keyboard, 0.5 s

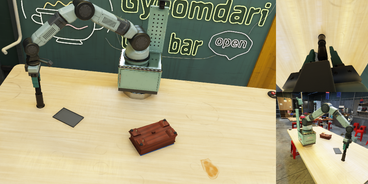R -470 984 1293, 1 100 0, -11 0 99, 50. Camera 1917, 6 61 79, 100 -9 0

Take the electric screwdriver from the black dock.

> d1 f26
